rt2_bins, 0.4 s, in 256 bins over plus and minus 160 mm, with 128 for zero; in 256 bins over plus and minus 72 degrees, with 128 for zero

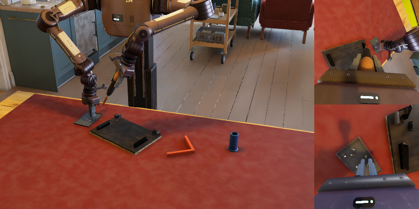R 354 -120 35, 0 1 -100, 57 82 0, 10. L 455 73 295, 0 -50 -87, -66 -65 37, 34. Base. Camera 1923 746 1007, -85 -27 -46, -30 95 -1

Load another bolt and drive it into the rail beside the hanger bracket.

0 128 128 122 128 128 128 232 128 128 128 128 128 128 255 128 128 128
